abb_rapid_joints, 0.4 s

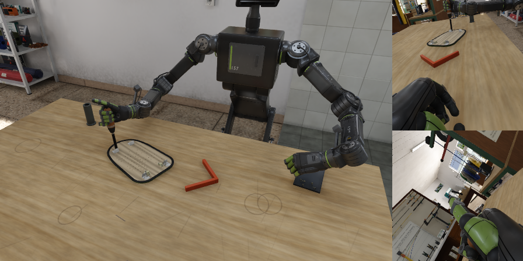R joints 16 43 -17 91 124 36 10, 620 -431 205, 95 25 18, 24 -97 6, 0, tips 66 95 80, 21 32 67, 6 29 60, -11 27 59, -29 44 73. L joints 50 48 -45 59 -67 93 121, 459 300 59, -40 -28 -87, -35 93 -14, 4, tips 18 -33 107, 18 -60 108, 6 -44 74, -10 -40 66, -21 -39 60. Torso joints 365. Base. Camera 1330 256 728, -78 -32 -54, -38 93 0
T_ROB_R: MoveAbsJ [15.9,43.0,-17.3,90.8,123.8,36.1,10.2], vmax, fine, tool0;
T_ROB_R: g_MoveTo 0.0;
T_ROB_R: Set_thumb [65.8,95.1,79.5];
T_ROB_R: Set_index [21.4,32.4,66.9];
T_ROB_R: Set_middle [5.7,29.1,59.8];
T_ROB_R: Set_ring [-11.1,26.6,58.9];
T_ROB_R: Set_little [-28.5,43.8,73.4];
T_ROB_L: MoveAbsJ [50.0,47.8,-44.7,59.2,-66.8,93.5,120.7], vmax, fine, tool0;
T_ROB_L: g_MoveTo 3.5;
T_ROB_L: Set_thumb [17.6,-33.5,106.8];
T_ROB_L: Set_index [18.1,-60.4,108.0];
T_ROB_L: Set_middle [6.3,-43.6,74.2];
T_ROB_L: Set_ring [-9.6,-40.4,65.9];
T_ROB_L: Set_little [-21.4,-39.4,59.7];
Set_torso [365.2];
Set_base [0.0,0.0,0.0];

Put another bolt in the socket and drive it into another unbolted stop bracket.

T_ROB_R: MoveAbsJ [15.3,41.4,-16.8,89.3,120.3,35.5,13.4], vmax, fine, tool0;
T_ROB_R: Set_thumb [64.1,95.4,80.6];
T_ROB_R: Set_index [21.5,33.5,63.1];
T_ROB_R: Set_middle [5.4,32.5,58.4];
T_ROB_R: Set_ring [-11.6,29.5,55.1];
T_ROB_R: Set_little [-28.7,43.9,72.3];
T_ROB_L: MoveAbsJ [49.3,54.0,-45.7,62.5,-76.2,87.9,103.8], vmax, fine, tool0;
T_ROB_L: g_MoveTo 3.3;
T_ROB_L: Set_thumb [17.6,-34.2,106.4];
T_ROB_L: Set_index [18.1,-59.7,107.6];
T_ROB_L: Set_middle [6.2,-43.7,74.2];
T_ROB_L: Set_ring [-9.6,-39.6,65.2];
T_ROB_L: Set_little [-21.2,-39.3,59.4];
Set_base [0.1,0.1,0.0];
